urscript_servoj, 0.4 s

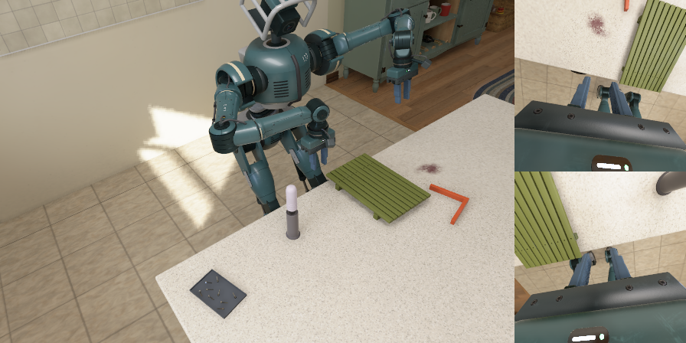R joints 90 39 -87 114 -91 92 -104, 409 -125 153, 5 1 -100, -2 -100 -1, 36. L joints 121 61 -103 115 -78 91 -128, 422 264 262, 17 0 -99, -1 -100 0, 36. Torso joints 325. Base. Camera 1194 -842 1010, -66 39 -64, 57 82 -9
servoj([1.5784, 0.6871, -1.5100, 1.9925, -1.5800, 1.6088, -1.8150]) # right
rq_move(172) # right
servoj([2.1197, 1.0665, -1.7970, 2.0061, -1.3651, 1.5941, -2.2268]) # left
rq_move(172) # left
set_torso([0.325])
set_base([0.000, 0.000, 0.0000])

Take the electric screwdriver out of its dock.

servoj([1.6673, 0.8965, -1.4300, 2.0475, -1.5194, 1.6904, -1.9759]) # right
set_base([0.000, 0.000, 0.0001])
